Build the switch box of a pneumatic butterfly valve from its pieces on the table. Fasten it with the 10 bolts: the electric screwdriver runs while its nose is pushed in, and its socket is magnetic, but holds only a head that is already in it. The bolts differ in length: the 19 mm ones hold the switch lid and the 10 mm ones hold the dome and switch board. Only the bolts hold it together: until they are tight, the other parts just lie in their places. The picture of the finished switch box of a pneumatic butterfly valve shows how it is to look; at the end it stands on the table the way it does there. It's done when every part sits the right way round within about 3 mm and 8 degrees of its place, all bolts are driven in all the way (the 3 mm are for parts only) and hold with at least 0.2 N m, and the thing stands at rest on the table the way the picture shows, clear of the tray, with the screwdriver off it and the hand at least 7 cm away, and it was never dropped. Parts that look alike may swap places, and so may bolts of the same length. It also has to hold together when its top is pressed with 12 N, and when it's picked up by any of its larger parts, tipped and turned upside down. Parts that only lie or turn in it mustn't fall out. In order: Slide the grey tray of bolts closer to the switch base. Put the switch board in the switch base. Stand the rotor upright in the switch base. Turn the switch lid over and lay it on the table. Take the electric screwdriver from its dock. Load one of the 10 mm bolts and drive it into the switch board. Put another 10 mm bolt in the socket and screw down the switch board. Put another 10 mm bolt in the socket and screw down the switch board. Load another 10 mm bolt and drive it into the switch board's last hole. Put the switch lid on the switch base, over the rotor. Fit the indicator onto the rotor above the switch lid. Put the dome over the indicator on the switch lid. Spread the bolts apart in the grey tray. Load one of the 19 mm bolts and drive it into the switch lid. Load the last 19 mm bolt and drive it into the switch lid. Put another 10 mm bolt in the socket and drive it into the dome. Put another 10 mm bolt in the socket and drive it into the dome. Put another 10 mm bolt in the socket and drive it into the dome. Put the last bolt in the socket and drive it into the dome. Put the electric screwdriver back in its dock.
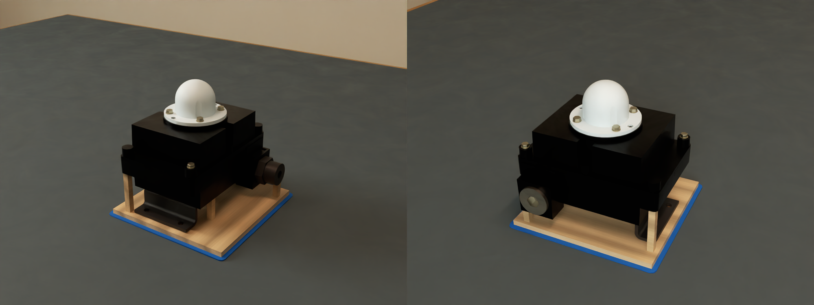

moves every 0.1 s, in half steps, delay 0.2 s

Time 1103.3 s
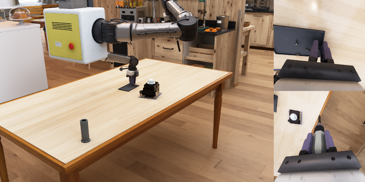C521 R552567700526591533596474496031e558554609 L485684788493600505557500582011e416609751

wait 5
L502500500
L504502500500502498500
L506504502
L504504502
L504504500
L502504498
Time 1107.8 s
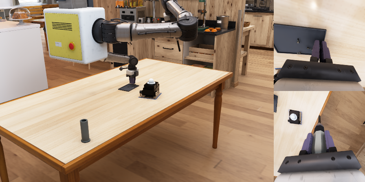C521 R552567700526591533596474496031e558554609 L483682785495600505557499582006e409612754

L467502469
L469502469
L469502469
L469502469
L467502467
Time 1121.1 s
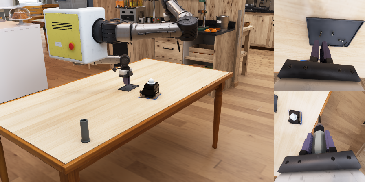C521 R552568700526591533596474496031e558554609 L475676763502600498563500578008e391619755

L539508521500510500500
L541510523500510500500
L541510523500510500500
L541510521500510500500
L543508521502510500500
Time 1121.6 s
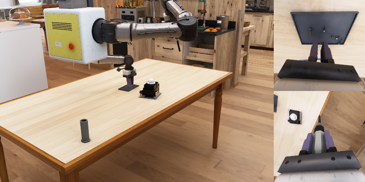C521 R552568700526591533596474496031e558554609 L484678768502600498569500573012e403616754

L543508521502510500500
L541510521500508498500
L533510519500506498500
L526510515500506500500
L514512508
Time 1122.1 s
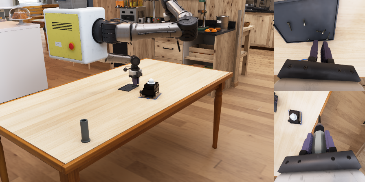C521 R552567700526591533596473496031e558554609 L494680773502600498574500567012e415612750

L506512504
L500510502
L502506500
hold
hold
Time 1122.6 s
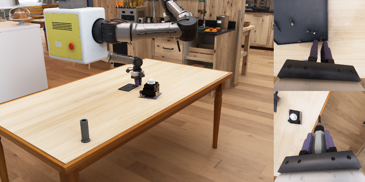C521 R552568700526591533596474496031e558554609 L497683775502600497576500565012e422610746

hold
hold
hold
L500500500
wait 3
L500504500
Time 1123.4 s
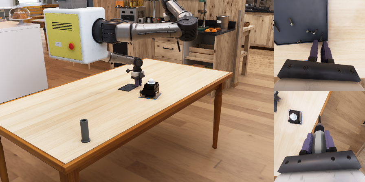C521 R552568700526591533596474496031e558554609 L497684775502600498576500565012e423610746

L502506502
L502506502
L502504502
L500504500
L500504500
hold
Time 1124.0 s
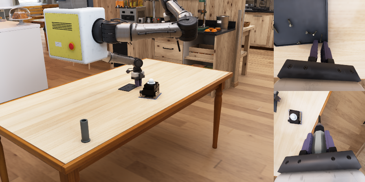C521 R552567700526591533596474496031e558554609 L497685775502600498576500565012e424609745

L500504500
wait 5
L500504498500500500497
hold
hold
hold
L500504498500500500497
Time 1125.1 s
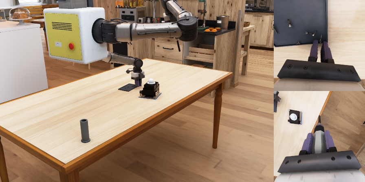C521 R552568700526591533596474496031e558554609 L497685775502600498576500565012e424609745

hold
hold
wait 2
L498504498498500500508
hold
hold
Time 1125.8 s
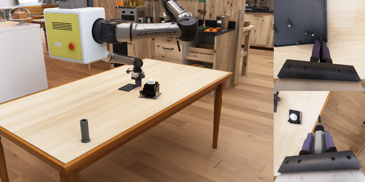C521 R552567700526591533596474496031e558554609 L497685776502600499576500565006e424609745

L498504498500500500500
hold
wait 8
L500502498
L500500498
L500496500
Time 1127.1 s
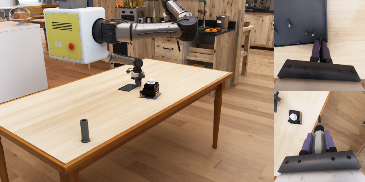C521 R552567700526591533596474496031e558554609 L497685776502600498576500565006e424609745

L500492502
L496486504500508498500
L488486506500520500497
L474490507500540500500
L504502500500496500500
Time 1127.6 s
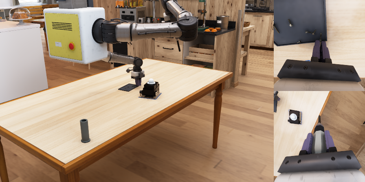C521 R552567700526591533596474496031e558554609 L496683776502600498580500560004e421610747

L514506496500476500508
L516502493500482500508
hold
hold
hold
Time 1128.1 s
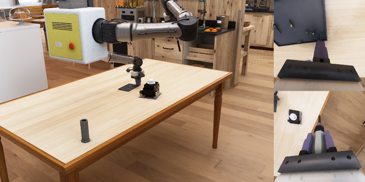C521 R553567700526591533596473496031e558554609 L497683776502600498578500562000e422610747

hold
hold
hold
hold
L502500500
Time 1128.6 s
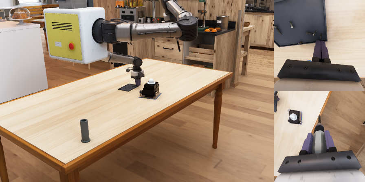C521 R552567700526591533596474496031e558554609 L496683776502600498578500562000e421610747

hold
hold
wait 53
L500498500500500498512
L500496500498500498500
L498494502496496496500
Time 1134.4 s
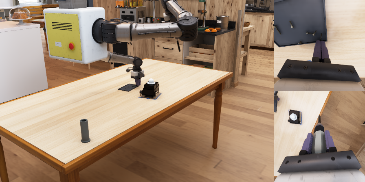C521 R552567700526591533596474496031e558554609 L497683776502600498578499562000e421610747

L496488506490488490500
L492482508483480483500
L490478510475472475500
L492478512473470473500
L492482510477476477500
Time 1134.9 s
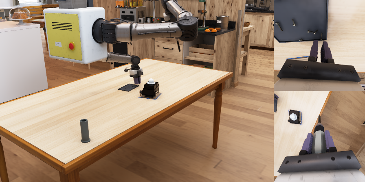C521 R552567700526591533596474496031e558554609 L495680777512599490572499570012e416611749

L496488508484484486500
L498496504492492492500
hold
hold
hold
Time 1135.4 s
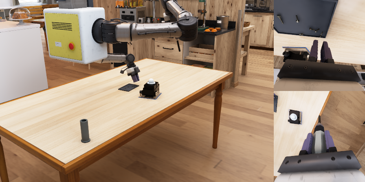C521 R552567700526591533596474496031e558554609 L494677779528593479559500581012e407615752

L502498500
hold
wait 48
L502502498500500500503
L506510494
L512516492
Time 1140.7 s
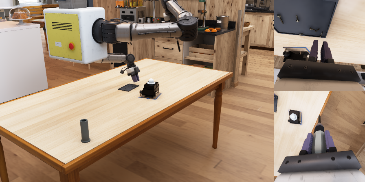C521 R552568700526591533596474496031e558554609 L494676779528594479559500580012e407615752

L514520490500502500495
L512520492
L508516496500502500500
L502512498500500500505
L500506500500500500500
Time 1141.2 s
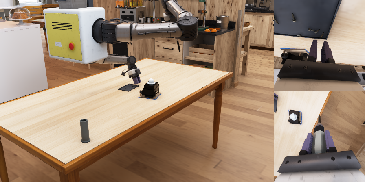C521 R552567700526591533596474496031e558554609 L496681777528594478560500580015e412615749

L500506500
hold
hold
hold
L500500500
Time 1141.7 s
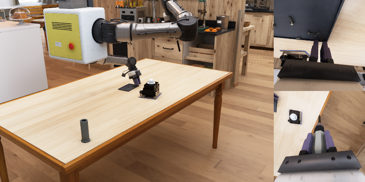C521 R552568700526591533596474496031e558554609 L497682777528594478560501580010e412615749

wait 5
L500504500
L502506500
L502506498
L500506500
L498506500
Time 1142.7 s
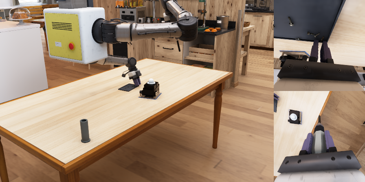C521 R552568700526591533596474496031e558554609 L497683777528594478560500580010e413615748

L500506500
hold
L502502500
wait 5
L502502500500500500497
hold
hold
hold
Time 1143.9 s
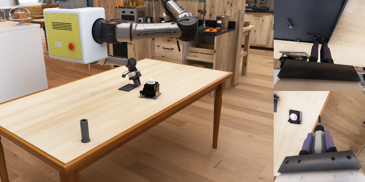C521 R552568700526591533596474496031e558554609 L496684777528594478560501580010e413615748

hold
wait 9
L500500498
L500496498
L500490500
L496486502500510500500
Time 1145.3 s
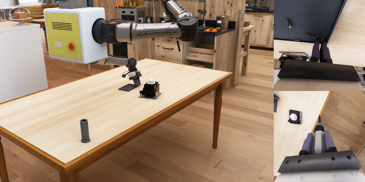C521 R552567700526591533596474496031e558554609 L497684777528594478560501580006e413615748

L488486506500522500500
L474490507500542500500
L462496509500562500500
L456500511500574500500
L456500511498578500500
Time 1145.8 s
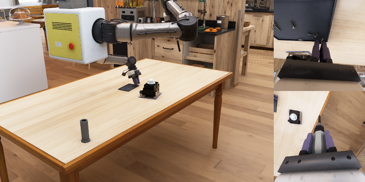C521 R552567700526591533596474496031e558554609 L494681777524594475572500570006e412614750

L454502513498578500500
L454502513500578500500
L460504513500568500500
L470506509500552500500
L482510505500532500500
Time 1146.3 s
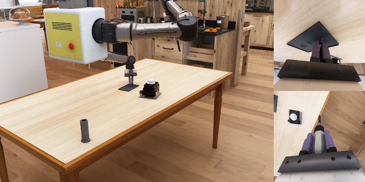C521 R552567700526591533596474496031e558554609 L483682779503593465600500510006e418608751

L492510502
L500508500
L502506500
hold
hold
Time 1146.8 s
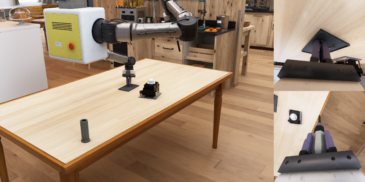C521 R552568700526591533596474496031e558554609 L478684779494593465599500484006e424604749

hold
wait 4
L500502500500500500503
hold
hold
L500496498502498500500
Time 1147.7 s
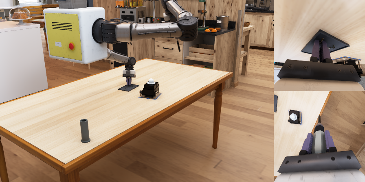C521 R552568700526591533596474496031e558554609 L478684779494593465599500484006e426603748

L500488496502494500500
L496484490506484502500
L497486482510470504500e417534529
L495488472512462504500
L493486464516450505500
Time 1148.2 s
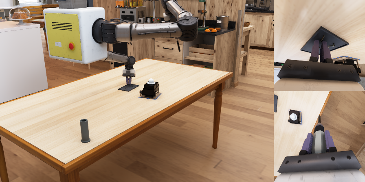C521 R552568700526591533596474496031e558554609 L478682779495594467599501489008e417608752

L493484456522434507500
L494484448526424509500
L494482444526420509500
L494484450524428507500
L495488464518442505500
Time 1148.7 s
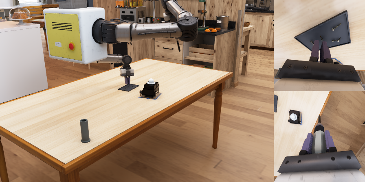C521 R552567700526591533596474496031e558554609 L476678769502599486590504544008e394619755

L497494480510464502500
L500496492504484502500
L500500498
hold
hold
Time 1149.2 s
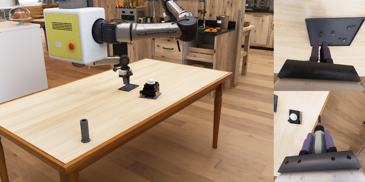C521 R552567700526591533596474496031e558554609 L475676763502600498568500573008e390622753

hold
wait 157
L502504500
L502516500
L502530500
L500540500
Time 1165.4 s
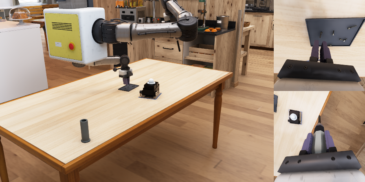C521 R552568700526591533596474496031e558554609 L475676763502600498569500573008e391622753

L500538500
L502528500
L502516500
L502510500
L500508500
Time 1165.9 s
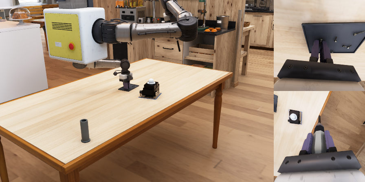C521 R552568700526591533596474496031e558554609 L475685763502600498569500573008e392624750

hold
L500504500500500500492
hold
hold
hold
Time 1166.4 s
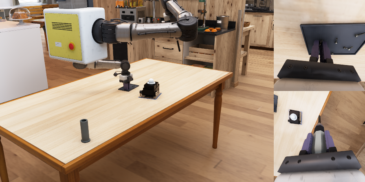C521 R552568700526591533596474496031e558554609 L475686763502600498569500573004e392624750

hold
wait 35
R498500502 L500502498
R488504508498500500500 L500492498500502498500
R475512517496500502500 L500480498502506496500
R455524533494500504500 L504468502510516488500
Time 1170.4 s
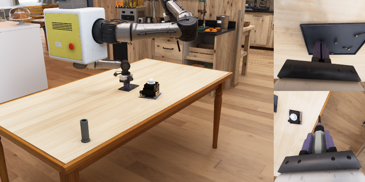C521 R552568700526591533596474496031e558554609 L475686763502600498569500573001e392624750

R438534548492500506500 L508462502519530479500
R424542558492500508500 L508470500527542469500
R420544560492500508500 L510480496533552463500
R422546558490500508500 L510486494539554463500
R426546558490500508500 L510484496545554463500
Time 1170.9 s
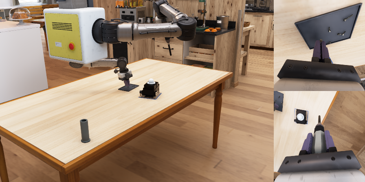C521 R538576711522594527597478497031e559556622 L477678762520597510582477553001e385623753

R426544560490500508500e481512589 L510482498551550468500
R422544560490500508500 L510482496555548470500
R422542560490500508500 L512482494557546472500
R422542560490502508500 L510482496561544472500
R422540562490502508500 L508480496565538474500
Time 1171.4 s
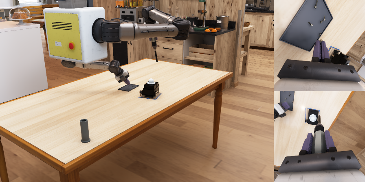C521 R518588726515597517599485499031e555560646 L480673760556577531582442495001e372623754

R420540560490500508500 L506480496567534478500
R422540560492500508500 L508478494571528478500
R424540562492500508500 L508478496573524480500
R424542562490500508500 L506478494575518480500
R424540558490500508500 L504476494577514482500
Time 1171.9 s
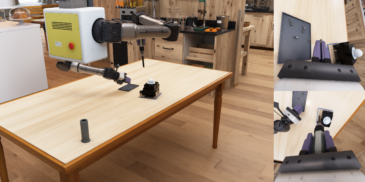C521 R497600743508599507600492499031e541567673 L482667757582535545557452434001e364629747

R428538554492500508500 L502478494575508484500
R439536546492500506500 L504480494567506484500
R457526535494500504500 L504484496550504488500e510508494
R475514521e477502521 L502488496534502491500
R490506510500500502500 L502492498518502497500
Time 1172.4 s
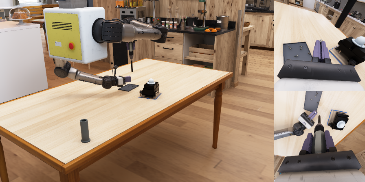C521 R481609755503600499600497499031e529571686 L482664756588498547547489412001e363636738

R498502502
L500498502500500500500
R502500500
R502500500
hold
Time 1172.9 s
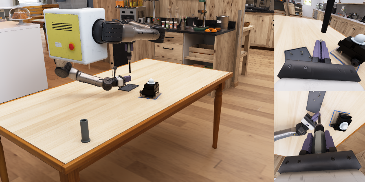C521 R479611757501600499600499499031e525572689 L482662755588491546546498411001e364636739

R502500500
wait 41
L502498500
L504492498
L506484496
L504480498
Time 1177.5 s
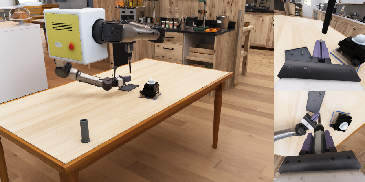C521 R479611757501600499600499499031e526572689 L482662755588491546546498411001e364636739

L502482500
L500488502
L502492502
L502494502
L504496502
